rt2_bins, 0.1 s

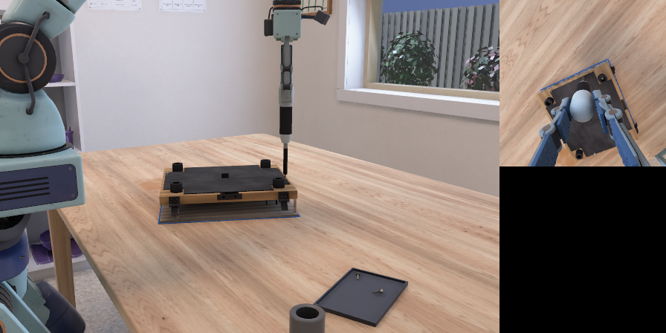R 608 90 274, 1 2 -100, -54 -84 -2, 35. Base. Camera -43 -867 375, 48 84 -24, 87 -50 -1

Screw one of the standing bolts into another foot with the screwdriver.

0 129 134 132 128 128 128 255 128 128 128
